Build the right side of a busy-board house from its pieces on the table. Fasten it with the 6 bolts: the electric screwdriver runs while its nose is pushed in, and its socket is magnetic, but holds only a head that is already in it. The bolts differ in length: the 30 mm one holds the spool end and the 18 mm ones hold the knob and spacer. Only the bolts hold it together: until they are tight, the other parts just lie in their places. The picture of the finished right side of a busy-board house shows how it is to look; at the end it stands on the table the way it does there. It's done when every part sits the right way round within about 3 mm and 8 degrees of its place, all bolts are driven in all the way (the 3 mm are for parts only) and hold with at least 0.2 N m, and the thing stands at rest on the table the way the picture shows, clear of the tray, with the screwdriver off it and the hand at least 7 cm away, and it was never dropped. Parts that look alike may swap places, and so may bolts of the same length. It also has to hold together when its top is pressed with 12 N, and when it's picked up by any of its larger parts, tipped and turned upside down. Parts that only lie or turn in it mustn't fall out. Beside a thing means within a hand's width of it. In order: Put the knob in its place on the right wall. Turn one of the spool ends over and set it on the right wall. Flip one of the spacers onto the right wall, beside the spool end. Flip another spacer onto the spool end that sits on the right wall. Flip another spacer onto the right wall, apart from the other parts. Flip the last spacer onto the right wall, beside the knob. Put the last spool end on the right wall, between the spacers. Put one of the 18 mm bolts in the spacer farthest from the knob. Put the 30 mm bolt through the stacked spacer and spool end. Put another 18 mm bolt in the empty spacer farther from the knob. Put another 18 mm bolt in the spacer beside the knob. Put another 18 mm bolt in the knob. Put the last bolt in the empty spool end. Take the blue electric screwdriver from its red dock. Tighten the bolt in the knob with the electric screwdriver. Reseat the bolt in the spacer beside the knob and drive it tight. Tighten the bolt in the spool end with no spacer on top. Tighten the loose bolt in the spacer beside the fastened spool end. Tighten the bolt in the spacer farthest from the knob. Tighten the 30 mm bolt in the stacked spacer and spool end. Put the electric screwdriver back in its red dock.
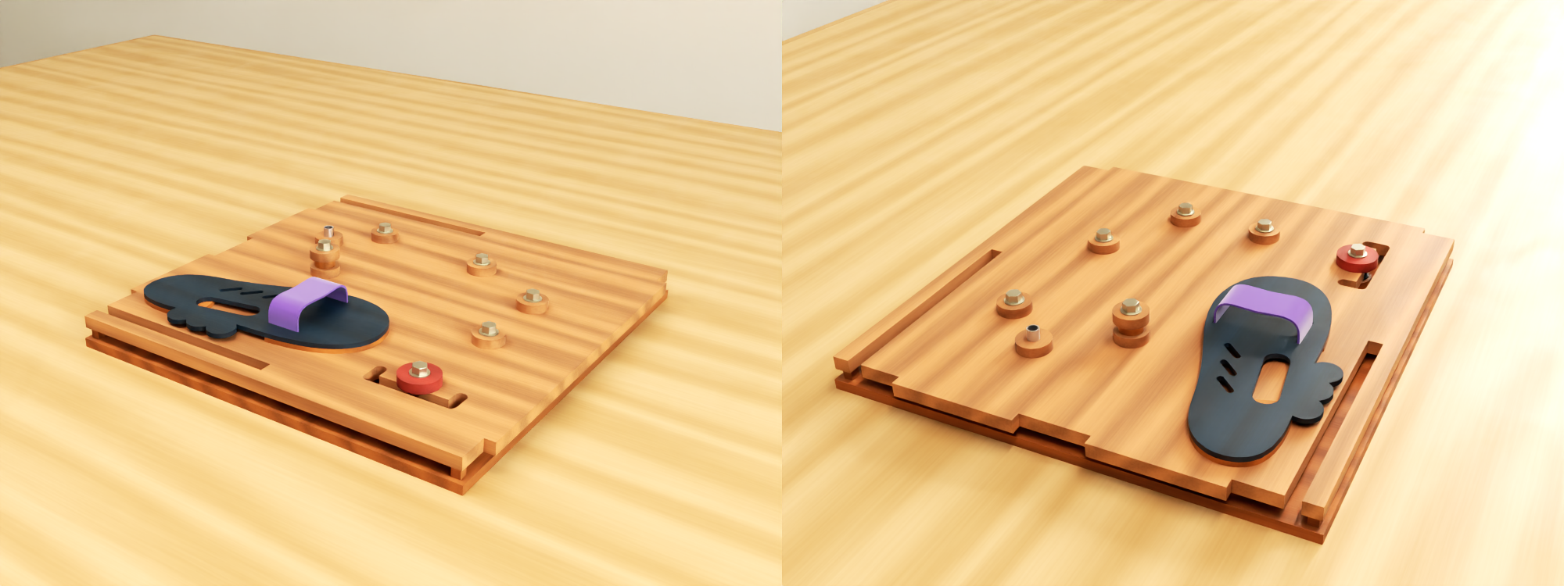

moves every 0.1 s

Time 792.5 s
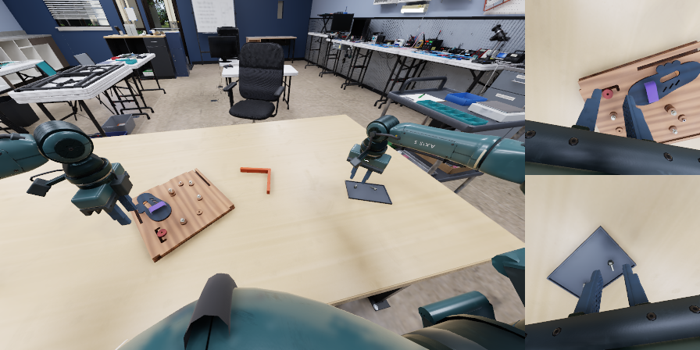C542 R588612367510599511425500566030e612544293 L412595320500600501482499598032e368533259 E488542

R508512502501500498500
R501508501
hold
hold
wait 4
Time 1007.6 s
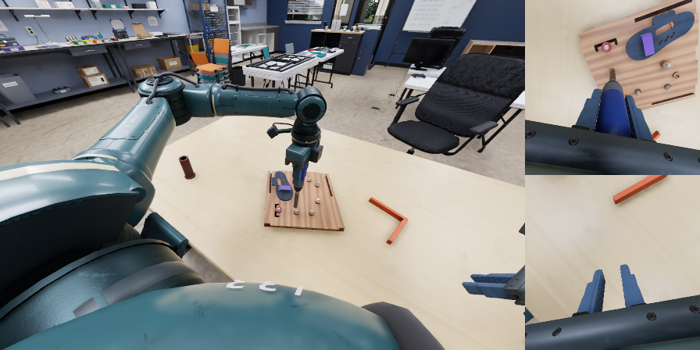C543 R607606277486594532591500541024e620544185 L526592344505600499560498580032e449536346 E535543

L504505497
L501502499
L499502500
hold
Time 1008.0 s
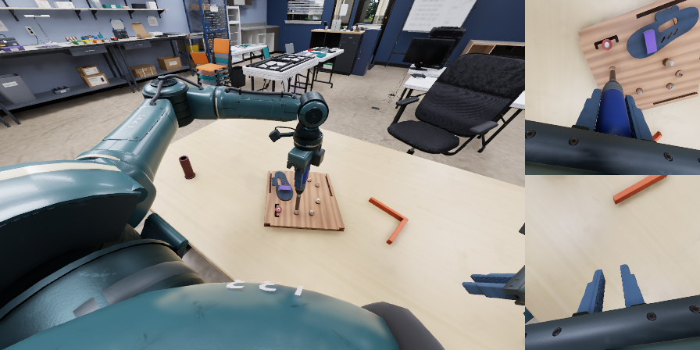C543 R607606277486594532591500541024e620544185 L527594343505600499560498580032e450536346 E535543

L500501500
L500501500
L500502500
L500502500
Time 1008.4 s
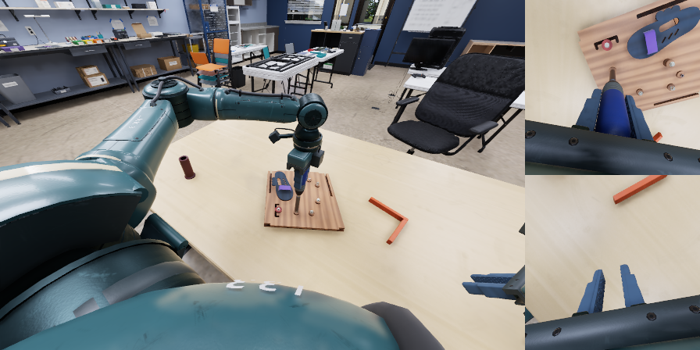C543 R607606277486594532591500541024e620544185 L527595343505600499560498580032e449537346 E535543

L500503500
L499504500
L499504500
L500504500
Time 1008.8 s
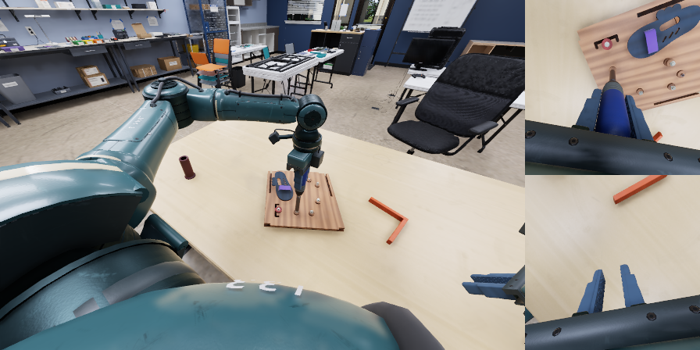C543 R607606277486594532591500541024e620544185 L527595343505600498560498580032e449537346 E535543

hold
hold
L499504501
hold
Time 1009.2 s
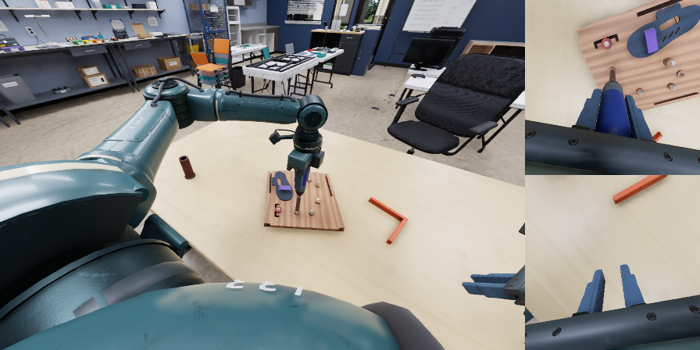C543 R607606277486594532591500541024e620544185 L527596343506600499560498580032e449537346 E535543

hold
hold
hold
hold
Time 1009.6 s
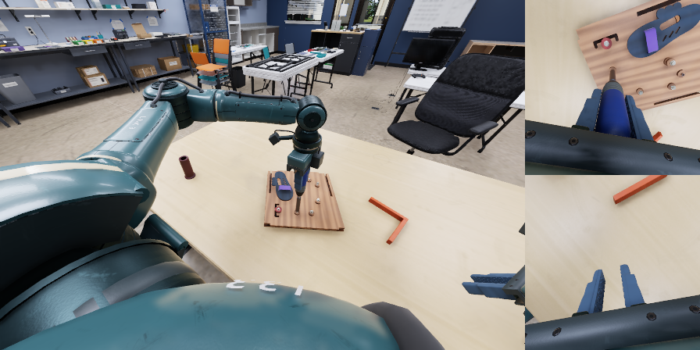C543 R607606277486594532591500541024e620544185 L527596343506600499560498580032e449537346 E535543

hold
hold
hold
hold
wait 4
